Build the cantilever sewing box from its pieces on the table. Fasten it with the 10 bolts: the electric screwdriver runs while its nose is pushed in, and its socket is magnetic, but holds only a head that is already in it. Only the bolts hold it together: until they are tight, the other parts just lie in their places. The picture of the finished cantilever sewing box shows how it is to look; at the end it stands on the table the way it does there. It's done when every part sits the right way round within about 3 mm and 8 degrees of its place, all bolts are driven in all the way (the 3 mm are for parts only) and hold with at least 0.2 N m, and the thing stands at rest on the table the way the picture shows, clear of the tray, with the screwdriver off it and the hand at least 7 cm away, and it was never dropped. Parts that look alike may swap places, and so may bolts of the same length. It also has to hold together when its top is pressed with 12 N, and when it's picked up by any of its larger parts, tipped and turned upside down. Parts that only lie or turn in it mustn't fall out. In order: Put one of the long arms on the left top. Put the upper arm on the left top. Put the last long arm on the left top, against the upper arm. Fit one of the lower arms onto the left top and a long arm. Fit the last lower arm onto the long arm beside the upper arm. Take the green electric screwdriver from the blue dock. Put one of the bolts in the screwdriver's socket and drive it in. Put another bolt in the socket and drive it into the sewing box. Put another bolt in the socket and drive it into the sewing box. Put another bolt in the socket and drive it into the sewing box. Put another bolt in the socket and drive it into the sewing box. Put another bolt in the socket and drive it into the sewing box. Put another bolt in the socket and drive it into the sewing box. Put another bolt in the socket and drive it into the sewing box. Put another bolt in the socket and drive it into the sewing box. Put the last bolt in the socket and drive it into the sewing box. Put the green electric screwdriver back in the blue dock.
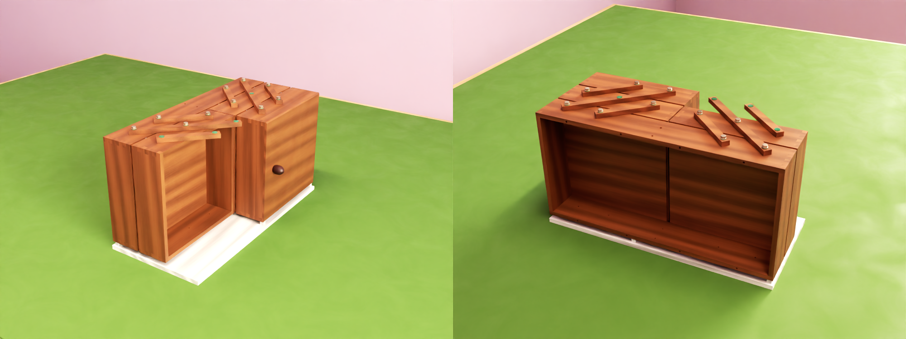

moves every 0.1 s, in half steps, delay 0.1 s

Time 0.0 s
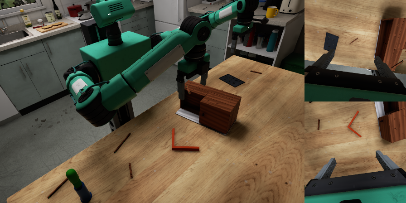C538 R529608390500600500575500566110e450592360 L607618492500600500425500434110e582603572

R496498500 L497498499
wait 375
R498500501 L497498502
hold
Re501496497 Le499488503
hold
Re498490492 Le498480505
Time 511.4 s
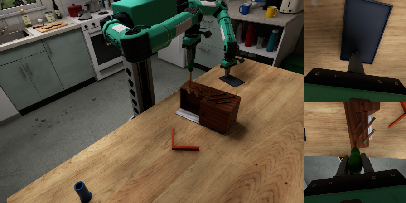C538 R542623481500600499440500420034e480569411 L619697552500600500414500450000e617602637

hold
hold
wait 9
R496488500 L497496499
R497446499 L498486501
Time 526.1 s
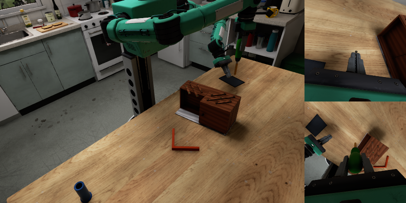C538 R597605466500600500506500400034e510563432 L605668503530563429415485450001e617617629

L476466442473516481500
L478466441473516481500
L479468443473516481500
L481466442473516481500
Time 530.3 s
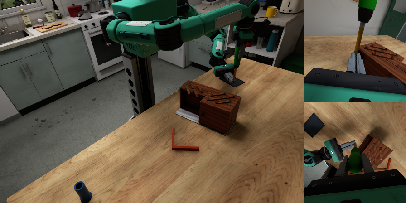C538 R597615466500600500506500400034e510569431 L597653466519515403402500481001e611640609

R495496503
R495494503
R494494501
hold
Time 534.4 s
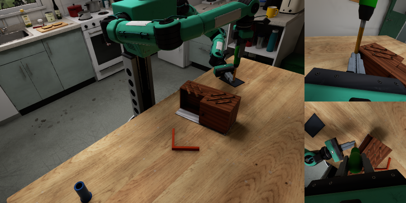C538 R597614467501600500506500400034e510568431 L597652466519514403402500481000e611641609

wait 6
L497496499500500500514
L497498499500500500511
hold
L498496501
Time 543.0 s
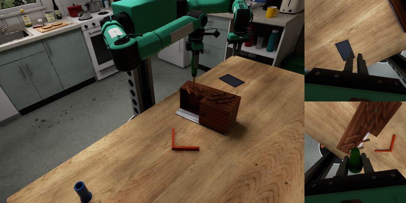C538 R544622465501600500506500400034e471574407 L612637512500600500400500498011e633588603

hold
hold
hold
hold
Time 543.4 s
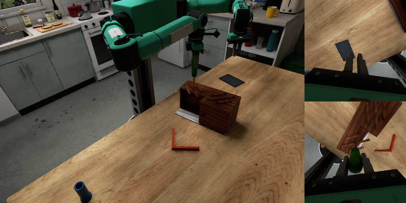C538 R544622465500600500506500400034e471574407 L612637512500600500400500498011e633588603

R497506502
hold
R498504501
hold
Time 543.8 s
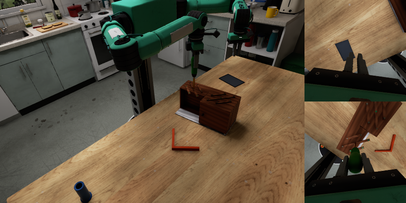C538 R544622465500600500506500400034e471574407 L612637512500600500400500498011e633588603

R498506501
hold
hold
R496506500
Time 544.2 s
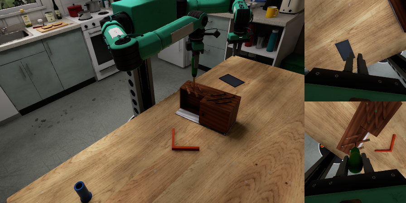C538 R544622465500600500506500400034e471574407 L612637512500600500400500498011e633588603

R496508500
hold
hold
hold
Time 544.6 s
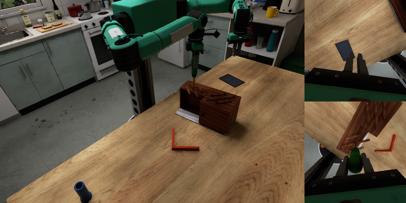C538 R544622465500600500506500400034e471574407 L612637512500600500400500498011e633588603

hold
hold
R496506500
hold
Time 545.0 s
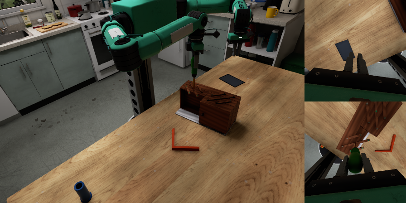C538 R544622465500600500506500400034e471574407 L612637512500600500400500498011e633588603

R496506498
hold
R497506499
hold
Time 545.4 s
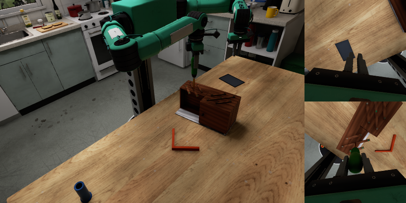C538 R544622464500600501506500400034e470574407 L612637512500600500400500498011e633588603

hold
hold
hold
hold
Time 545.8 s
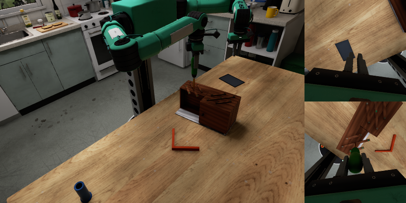C538 R544622465500600500506500400034e471574407 L612637512500600500400500498011e633588603

R496506500
hold
hold
R498506501
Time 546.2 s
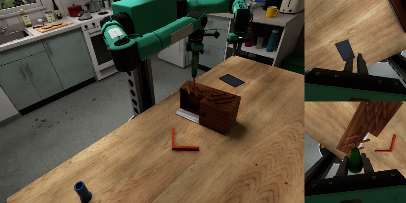C538 R544623465501600500506500400034e471574407 L612637512500600500400500498011e633588603

hold
hold
hold
hold
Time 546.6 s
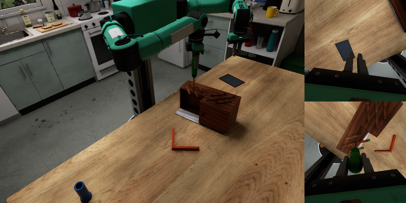C538 R544623465500600500506500400034e471574407 L612637512500600500400500498011e633588603

hold
hold
hold
hold
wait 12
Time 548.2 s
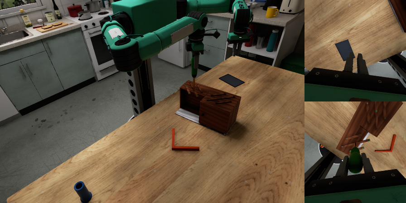C538 R544623465500600500506500400034e471574407 L612637512500600500400500498011e633588603

hold
hold
hold
hold
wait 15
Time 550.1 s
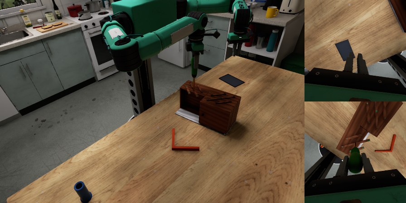C538 R544623465500600500506500400034e471574407 L612637512500600500400500498011e633588603

hold
hold
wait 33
R496488500
R494446501e497468502
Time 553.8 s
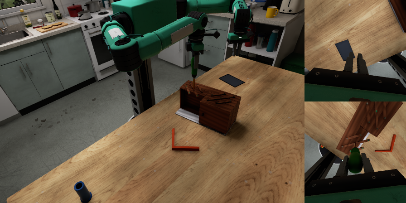C538 R544623465500600500506500400034e471574407 L612637512500600500400500498011e633588603

R490416499 Le501496497
R487416493
R476444482
R455480461
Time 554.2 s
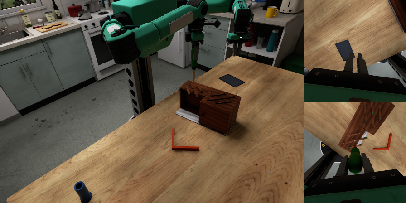C538 R543609464501600500506500400034e469566407 L612637512500600500400500498011e633587603

R437500441
R421508434
R416508433
R419510431
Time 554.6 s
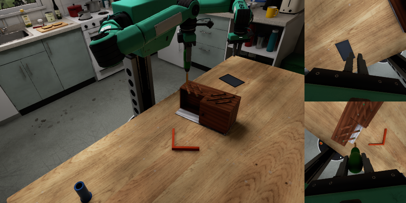C538 R531608453501600500506500400034e453567404 L612637512500600500400500498011e633587603

R423512429
R425514428
R423514429
R419512431
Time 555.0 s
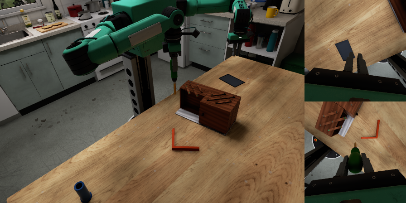C538 R514611437501600500506500400034e429572403 L612637512500600500400500498011e633587603

R418510429
R420512428
R423512424
R424510423
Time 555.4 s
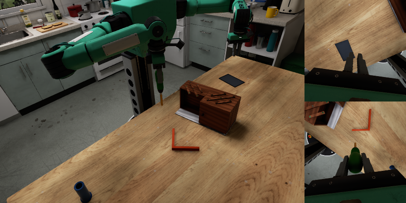C538 R497614422501600500506500400034e406576408 L612637512500600500400500498011e633587603

R424510426
R422510431
R421512434
R424512430
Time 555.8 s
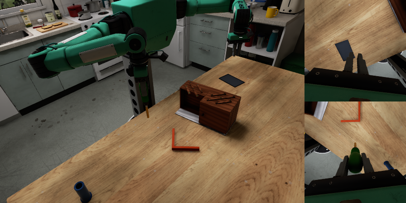C538 R481617405501600500506500400034e389579417 L612637512500600500400500498011e633587603

R425514428
R422514427
R418514429
R415512431
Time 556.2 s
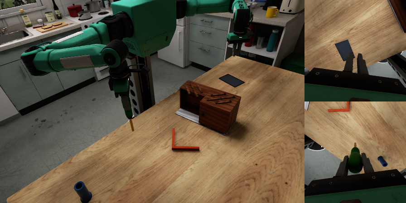C538 R464621389501600500506500400034e378579424 L612637512500600500400500498011e633587603

R418510432
R422512431
R427512431
R425512432
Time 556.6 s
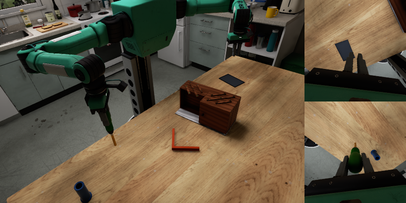C538 R446624374501600500506500400034e372579430 L612637512500600500400500498011e633587603

R423510433
R420510432
R420512432
R426510434
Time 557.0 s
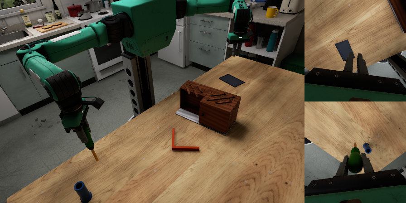C538 R429628359500600501506500400034e370579431 L612637512500600500400500498011e633587603

R436510440
R447514452
R460516465
R480516481
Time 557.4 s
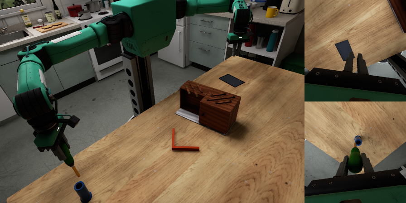C538 R414631345500600501506501400034e373580429 L612637512500600500400500498011e633587603

R496514493
hold
hold
R500494504
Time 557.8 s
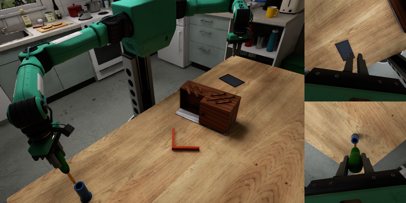C538 R412635342500600500506500400034e374581428 L612637512500600500400500498011e633587603

hold
hold
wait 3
R502498503
R506506503
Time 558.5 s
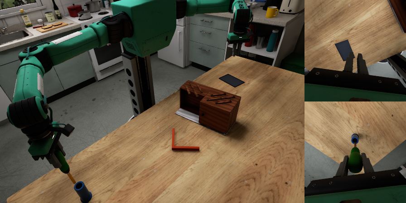C538 R412635342500600500506500400034e374581428 L612637512500600500400500498011e633587603

R508518502
R508528502
R505536504
R503548505
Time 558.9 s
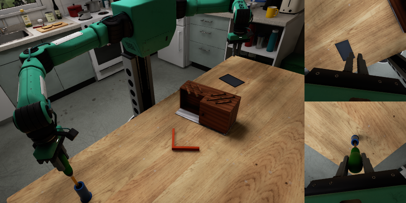C538 R413640342500600500506500400034e374581427 L612637512500600500400500498011e633587603

R501558506
R501562506
R500556504
R499542503
